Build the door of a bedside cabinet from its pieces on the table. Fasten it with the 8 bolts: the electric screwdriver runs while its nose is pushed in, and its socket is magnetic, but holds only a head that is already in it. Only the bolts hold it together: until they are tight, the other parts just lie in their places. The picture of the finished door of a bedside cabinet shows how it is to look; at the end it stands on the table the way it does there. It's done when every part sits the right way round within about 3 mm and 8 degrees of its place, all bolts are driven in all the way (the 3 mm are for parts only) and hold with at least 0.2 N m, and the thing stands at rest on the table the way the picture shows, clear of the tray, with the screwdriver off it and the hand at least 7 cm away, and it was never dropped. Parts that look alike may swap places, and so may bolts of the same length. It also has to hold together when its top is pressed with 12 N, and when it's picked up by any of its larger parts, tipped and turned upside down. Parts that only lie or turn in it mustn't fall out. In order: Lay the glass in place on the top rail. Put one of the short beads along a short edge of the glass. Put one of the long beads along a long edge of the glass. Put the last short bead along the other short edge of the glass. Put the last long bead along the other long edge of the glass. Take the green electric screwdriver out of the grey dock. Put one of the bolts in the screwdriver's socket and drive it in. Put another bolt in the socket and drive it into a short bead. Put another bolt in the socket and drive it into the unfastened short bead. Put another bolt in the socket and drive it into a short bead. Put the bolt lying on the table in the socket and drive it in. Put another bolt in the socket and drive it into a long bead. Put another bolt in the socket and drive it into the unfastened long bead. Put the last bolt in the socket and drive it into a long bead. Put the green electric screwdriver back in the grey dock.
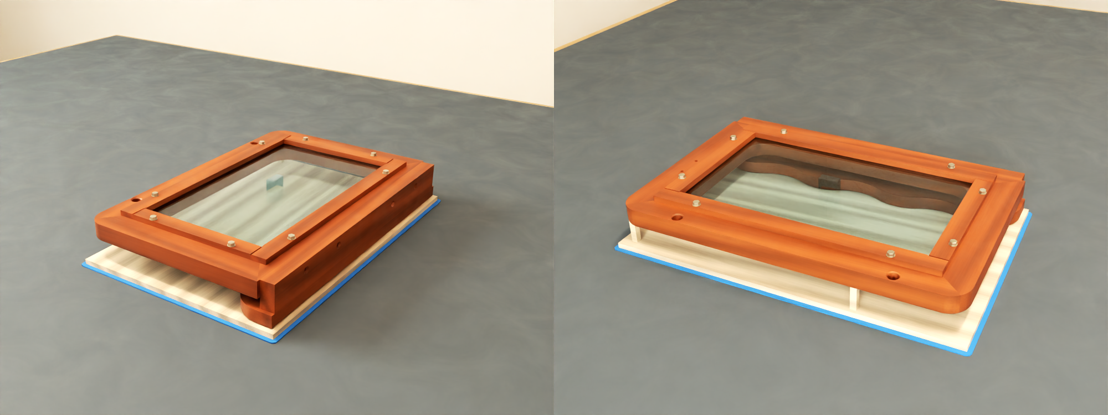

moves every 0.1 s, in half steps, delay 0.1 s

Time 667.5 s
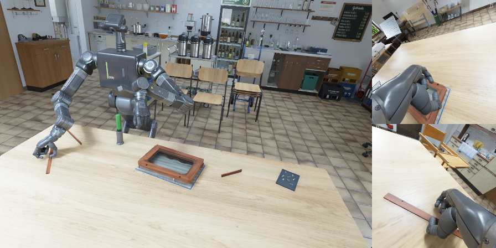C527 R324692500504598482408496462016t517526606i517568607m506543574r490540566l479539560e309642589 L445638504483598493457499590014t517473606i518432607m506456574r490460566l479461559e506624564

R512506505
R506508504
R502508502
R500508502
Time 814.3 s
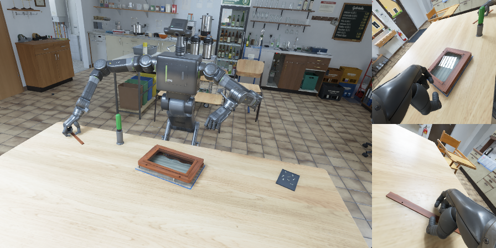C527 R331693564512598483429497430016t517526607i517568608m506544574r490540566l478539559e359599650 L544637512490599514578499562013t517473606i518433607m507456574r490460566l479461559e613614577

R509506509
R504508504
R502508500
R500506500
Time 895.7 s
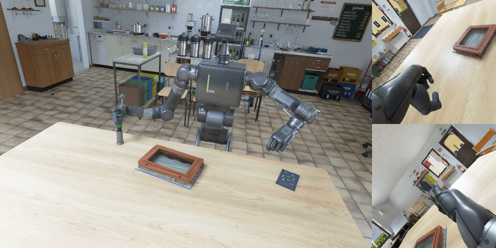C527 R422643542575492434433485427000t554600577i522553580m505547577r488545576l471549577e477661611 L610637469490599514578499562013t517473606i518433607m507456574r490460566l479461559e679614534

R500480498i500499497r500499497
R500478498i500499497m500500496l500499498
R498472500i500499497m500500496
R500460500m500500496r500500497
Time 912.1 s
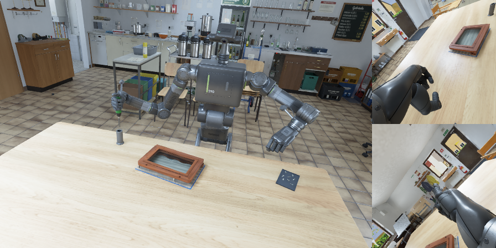C527 R426619541576493435435485426000t554600578i522548578m505543575r489541573l471544575e472659613 L613640470492599515586499552013t517473606i517433607m507456574r490460566l479461559e679615535

R592492450500486500500 L533534512502542502500t500500501i500500501m500500501r500500501l500500501
R600498447500486500500 L533534512502542500500t500502501r500500502l500500502
R602504447502486500500 L529534512502540500500i499498501l500500502
R600506447502486500500 L527532512500540500500t500501500
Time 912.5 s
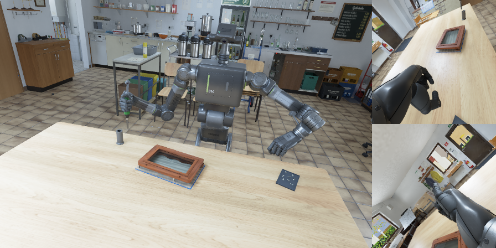C527 R443618531581492442442486420000t554600578i522548578m505543575r489541573l471544575e480663610 L619647473495598517596500527011t517471606i518434608m507456574r490460566l479461559e678617534

R600508445502486502500 L529532512500540500500
R600506445500486502500e532510496 L529530512500540500500t500499500i500501500
R602508445500484502500e517504513 L529530514502542500500
R602508447502484500500m500501495e509500517 L529530514502542500500i500502499
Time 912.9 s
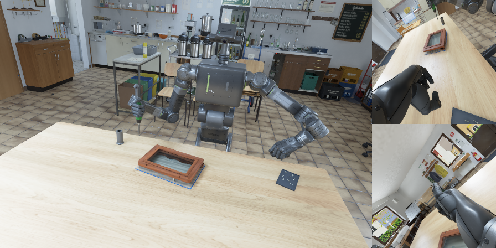C527 R463619521586493450450485415000t554600578i522548578m505543575r489541573l471544574e487665609 L625653475499598518600501500011t517471606i517435608m507456574r490460566l479461560e676619532

R600506449502486500500e499498518 L529530514502540500500i500501500
R598504451502488500500 L529530514500540500500t500499500
R592506450502488502500e502502494 L529532516500540500500
R579506455500488502500e501502486 L529530514500540498500e497492488
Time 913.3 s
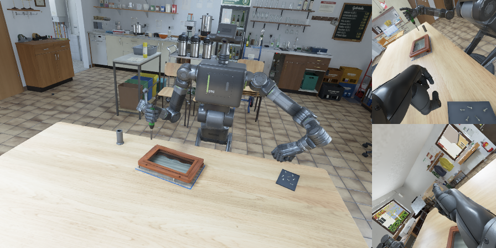C527 R483621512591493459458486410000t554600578i522548578m505543574r489541573l471544574e488665610 L631659478504598518596501473010t517471606i518436608m507456574r490460566l479461560e674620530

R567506462500490502500 L529532516502540498500e499484488
R552504472502494500500e501502488 L529530516502542498500t500499500i500501500e501480486
R540502479502496502500e494500494 L529528516500542500500e501482488
R525502488 L529528516500542500500i500502499e501484490
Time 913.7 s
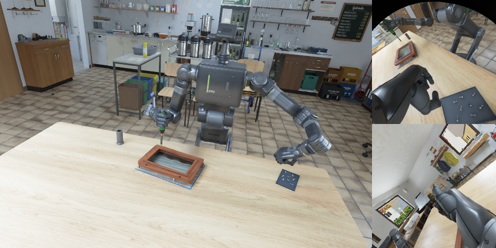C527 R496622505593492465464486408000t554600578i522548578m505543574r489541573l471544574e488665608 L637666481509598517585501448009t517470606i518436608m507456574r490460566l479461560e674617528

R508500495500498502500 L529530516500540500500i500501500e501486490
R500498500 L529532516502540498500i500502499e499488490
L531532516502540498500i500501500e499488492
L531530514500540500500t500499500e501486492
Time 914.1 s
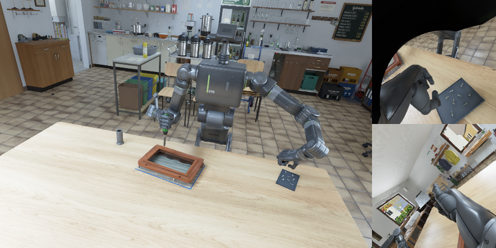C527 R498622504594493466465486407000t554600578i522548578m505543574r489541573l471544574e487665607 L644672484513598515568502427007t517469606i518437608m507456574r490460566l479461560e674614526

L531530516500540500500
L529532516500540500500i500501500e500492496
L529534516500542498500
L529536512500540498500
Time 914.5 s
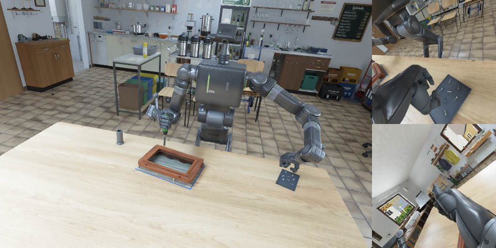C527 R498622504594493466465486407000t554600578i522548578m505543574r489541573l471544574e488665607 L650678487516598511547502412006t517468606i518438608m507456574r490460566l479461560e674613526

L525542514502536498500t501497499i501503499m500500498r500500499l500500499
L517542511502526500500t501494498i501505498m500500497r500500497l500500497
L510538507500516500500t501493497i501506497m500500497l501500497
L504526502t500494498i500505498m500500497r500500497
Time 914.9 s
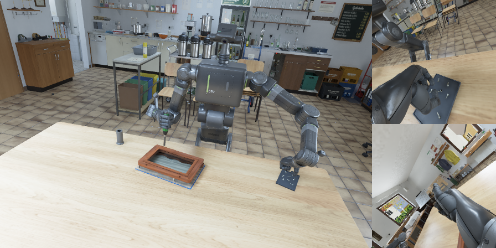C527 R498622504594493466465486407000t554600578i522548578m505543574r489541573l471544574e488665607 L655686489519598508527503404001t518465605i519442606m507456572r490460564l479461558e673615526

L500512502t499503502i499497502m500500502r500500502l500500502
Lr500500502l500500502
hold
Lm499500502r500500501l500500501
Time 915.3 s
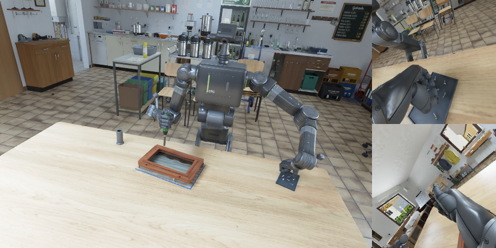C527 R498622504594493466465486407000t554600578i522548578m505543574r489541573l471544574e488665607 L655689489519598507525502403002t517465606i518441607m507456573r490460565l479461559e672616526

hold
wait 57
L498500500
L496506500
L494514500498502500500
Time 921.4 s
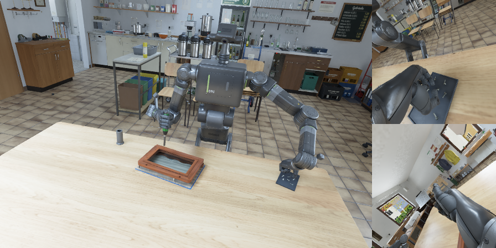C527 R498622504594493466465486407000t554600578i522548578m505543574r489541573l471544574e488665607 L655690489519598507525502403003t517466606i518440608m506456575r490460566l479461559e672616526

L494516502
L498514502
L500510500
L500508500
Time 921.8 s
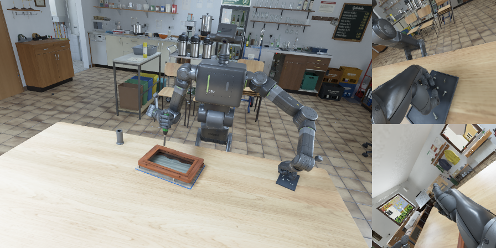C527 R498622504594493466465486407000t554600578i522548578m505543574r489541573l471544574e488665607 L654693489519598507525502403003t517466606i518440608m506456575r490460566l479461559e671617525

L498508500
L498508502
L498508502
L498506502
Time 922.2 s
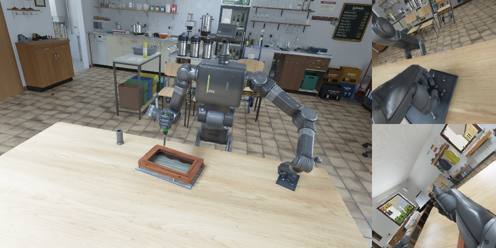C527 R498622504594493466465486407000t554600578i522548578m505543574r489541573l471544574e488665607 L654694489519598506525501403003t517466606i518440608m506456575r490460566l479461559e671618525

L498506502
Lt500500501
Lt500499500i500501500
Lt500497499i500503499m500500498r500500499l500500499
Lt500494498i501505498m500500497r500500497l500500497
Li501505498m500500497
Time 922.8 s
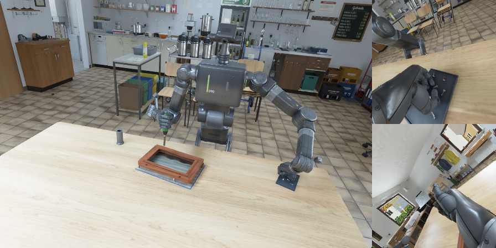C527 R498622504594493466465486407000t554600578i522548578m505543574r489541573l471544574e488665607 L654695489519598506525501403000t518463604i519442606m506457573r490460565l479461558e671618525

Lm500500497r500500497l501500497
Lt500498500i500502500m500500497r500500497l501499498
Lt500498500i500502500m500500497l500499498
Lm500500497r500500497l500500498
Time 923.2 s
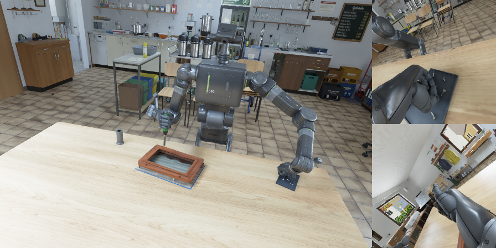C527 R498622504594493466465486407000t554600578i522548578m505543574r489541573l471544574e488665607 L654695489519598506525501403000t518460603i519445605m506457569r490460561l480461555e671618525

Lt500498500i500503500m500500497l500500498
Lt500497500m500500497r500499497l500500498
Lm500500497l500499498
L500502500t500496499i500503499m500500497
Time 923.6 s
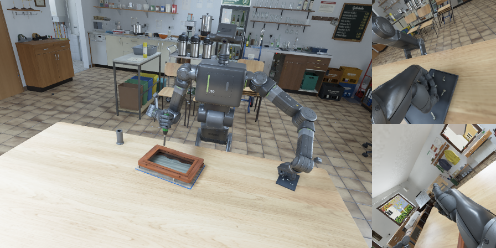C527 R498622504594493466465486407000t554600578i522548578m505543574r489541573l471544574e488665607 L654695489519598506525502403000t518459604i519446606m506456566r491459558l479460553e671618525

Li501504499m500499498r499499498l500499499
hold
L500498500t500497499i500503499r499499499l500499499
L500490500t500499500i500502500m500500501r500499500l500499501
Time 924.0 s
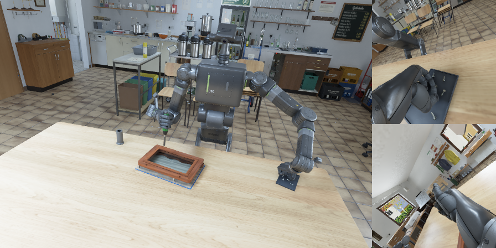C527 R498622504594493466465486407000t554600578i522548578m505543574r489541573l471544574e488665607 L654695489519598506525502403000t518459604i519446606m506456563r490458556l479459551e671618525

L500480500i500502499m500500502r500499502l500500502
L500470500t501497499i501503499r500500502
L498466502t501496498i501504498
L500466502t501495498r500500499
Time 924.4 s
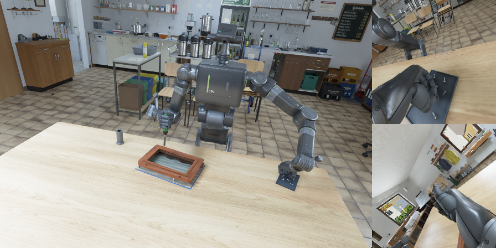C527 R498622504594493466465486407000t554600578i522548578m505543574r489541573l471544574e488665607 L654691489519598506524502403000t518459605i519446607m506456565r490458558l478459553e672616526

L500474502i500505497m500500499l500500499
Lr500499498
L498496500i501505497m500499498l500499498
hold
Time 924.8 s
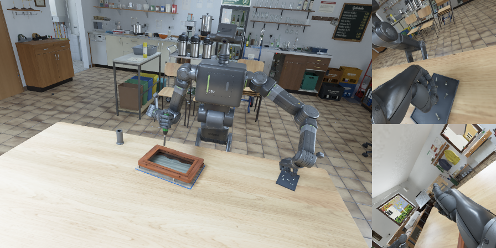C527 R498622504594493466465486407000t554600578i522548578m505543574r489541573l471544574e488665607 L655687489519598506524502403000t518459605i519446607m506456564r490458557l478459552e673615526

hold
Lt500495497
hold
hold
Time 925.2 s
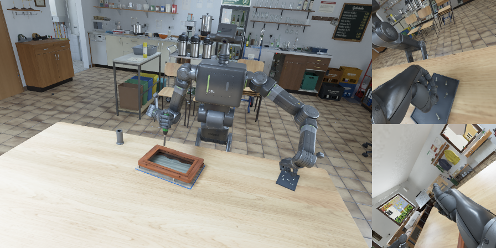C527 R498622504594493466465486407000t554600578i522548578m505543574r489541573l471544574e488665607 L654687489519598506525502403000t518459605i519446607m506455563r490457556l478458551e673615526

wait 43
Lt501494497
hold
hold
hold
hold
hold
hold
hold
hold
hold
hold
hold
hold
hold
hold
hold
Re473494514
Re436480534
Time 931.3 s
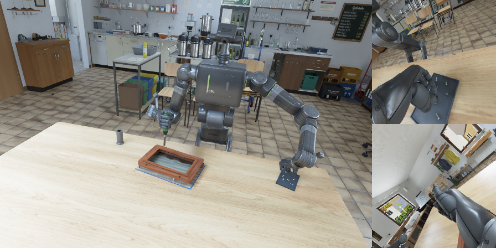C527 R498622504594493466465486407000t554600578i522548578m505543574r489541573l471544574e486665608 L654687489519598506525502403000t518459605i519446607m506455563r490457556l478458551e673615526

Re405464546
Re397454543
Re399446537
Re404442529
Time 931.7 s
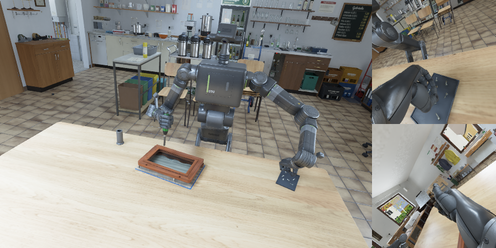C527 R498622504594493466465486407000t554600578i522548578m505543574r489541573l471544574e468657615 L654687489519598506525502403000t518459605i519446607m506455563r490457556l478458551e673615526

Rm500501495r500500496e412440522
Re423442515 Li501505498
Re431444507
Rt501500500e442448504
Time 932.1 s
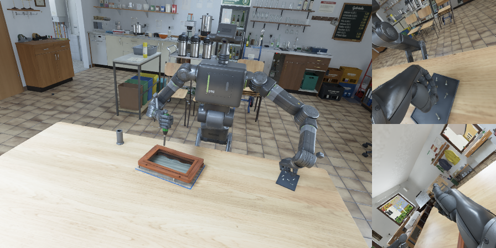C527 R498622504594493466465486407000t554600578i522548577m505543574r489541573l471544574e454646619 L654687489519598506525502403000t518459606i519446607m506455563r490457556l478458551e673615526

Rt503499501l500499498e450452501
Rt506498502e456456499
Rt508497502e462460497
Rt507497501i500500496m500501495e468464496
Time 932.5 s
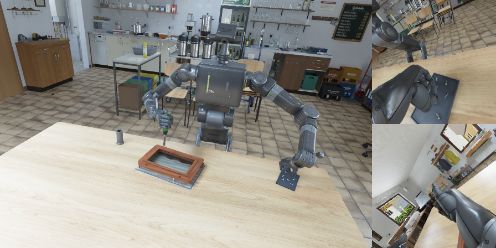C527 R498622504594493466465486407000t559598579i522548577m505543574r489541573l471543574e445638618 L654687489519598506524502403000t518459606i519446608m506455563r490457556l478458551e673615526

Re472466496
Re480476497
Ri501500496
Rm500501495r500500496
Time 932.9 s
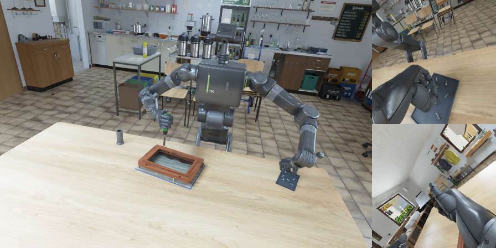C527 R498622504594493466465486407000t565595580i522547577m505543574r489540572l471543574e442634618 L654687489519598506525502403000t518459606i519446608m506455563r490457556l478458551e673615526

R500498500
Ri500500496
hold
Rm500501495
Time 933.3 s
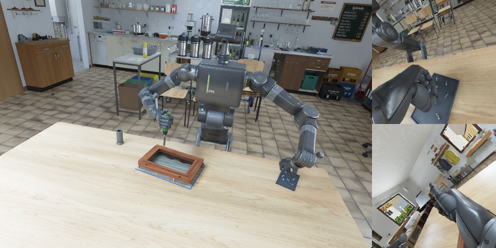C527 R498622504594493466465486407000t565595580i522547577m505542574r489540572l471543574e442634618 L654687489519598506524502403000t518459606i519446608m506455563r490457556l478458551e673615526

Ri500500496
hold
hold
hold
Ri500500496
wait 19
R500494500 L490496499500496498500
R500490500 L474494498501486492500
R500484502 L456492497503476488500
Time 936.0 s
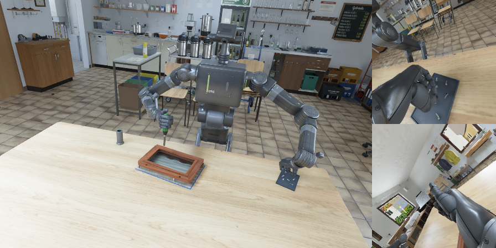C527 R498622504594493466465486407000t565595580i522547577m505542574r489540572l471543574e442634618 L653687489520598507526501404000t518459606i519446608m506455563r490457556l478458551e673616526

R500480502 L444492496505468484500e476508476
R504478500498498500500 L440492496507466482500e472502470
R514480501496496502500 L436494496509464483500
R524484504494494502500e509514491 L438494496509462483500
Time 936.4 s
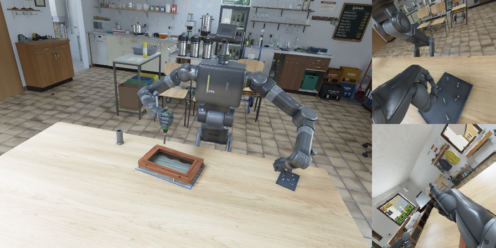C527 R499618504594492467466485407000t565595580i522547577m505542574r489540572l471543574e440633617 L642685489529594517548501412000t518459606i519446608m506455563r490457556l478458551e667617521

R532488506492492501500 L438494494511462485500
R540490507492490501500e523532486 L440492492511464485500
R544492505490488503500 L440492494511464485500
R550494505488488503500 L440492494513464485500
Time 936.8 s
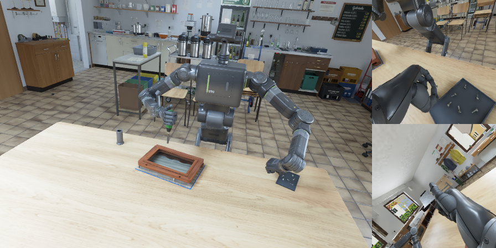C527 R505616505596492472471480406000t565595580i522547577m505542574r489540572l471543574e444638614 L632684488533590530566501425000t518459606i519446608m506455563r490457556l478458551e660620516

R552494506488486501500e532540476 L440494494513464487500
R556494508488486499500 L440494494515464489500e465508480
R552494508488486499500 L440494494515462489500
R551496510486486499500 L440492494517462489500
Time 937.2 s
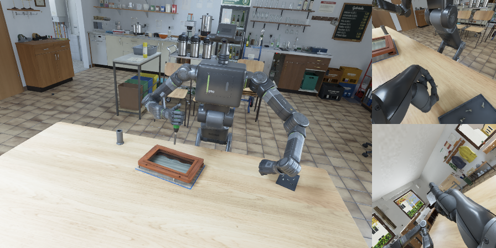C527 R515615506598489482479473406000t565595580i522547577m505542574r489540572l471543574e451646609 L620683487531583546582500443000t518459606i519446608m506455563r490457556l478458551e653622513

R551496510486486499500e530528476 L440492494517464491500
R553494510488486497500 L440492496517464491500
R555494510488486497500 L440494498517464493500
R555496510488486495500 L442494500519462493500
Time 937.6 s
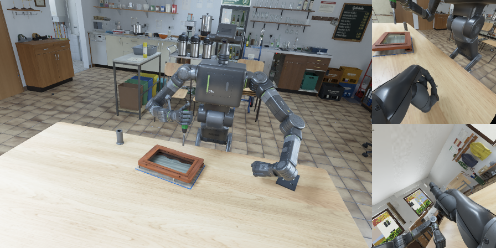C527 R526615508599486492488465407000t565595580i522547577m505542574r489540572l471543574e458652605 L608681487524575561593500464000t518459606i519446608m506455563r490457556l478458551e647625511

R556496508488486495500 L446496498518462495500
R554496508488486495500 L446494496518464497500
R551494510488486495500 L446494494518464497500
R549494509488486493500e538520475 L444492496520464497500
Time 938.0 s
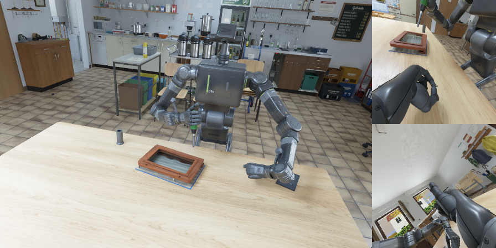C527 R536614510598482503495458409000t565595580i522547577m505542574r489540572l471543574e467658600 L597680487509566574599499488000t518459606i519446608m506455563r490457556l478458551e644628511

R548494507490486493500 L442492498520462499500
R546494505490488493500 L442494498520462501500
R544496507492488493500 L444494498518464503500
R540496507492490493500 L444492498518464503500
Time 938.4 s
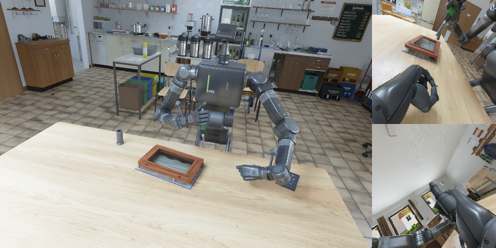C527 R546613511597477512500453412000t565595580i522547577m505542574r489540572l471543574e474661595 L585679486490556583599499513000t518459606i519446608m506455563r490457556l478458551e643632513

R536494504494490494500 L444492500518462505500
R532494504494492496500 L444492500518462505500
R528494506494492496500 L446494500518462507500
R526496506494494496500 L446494498518464507500
